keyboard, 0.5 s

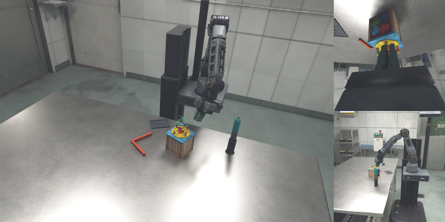R 191 689 1011, -36 90 -25, 57 0 -82, 6. Base. Camera 872, 3 54 84, 100 -5 0

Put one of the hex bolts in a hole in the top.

> d1 f37 s17 k1 e1 x6
